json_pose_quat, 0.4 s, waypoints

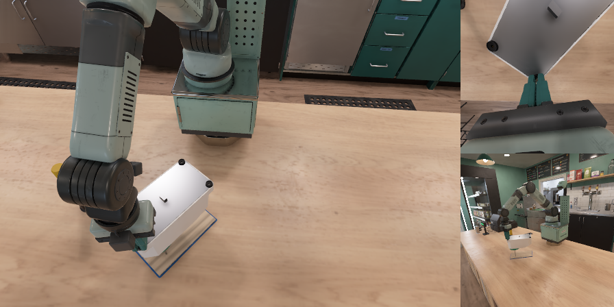R 538 -99 215, 0 0 -100, -21 98 0, 6. Camera 726 97 756, -62 -5 -78, -8 100 1
{"arm": {"position": [0.538, -0.099, 0.215], "rotation": [0.001, -0.106, 0.994, -0.001], "gripper": 0.006}}

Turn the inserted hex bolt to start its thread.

{"arm": {"position": [0.537, -0.098, 0.213], "rotation": [-0.001, 0.273, 0.962, 0.001], "gripper": 0.005}}
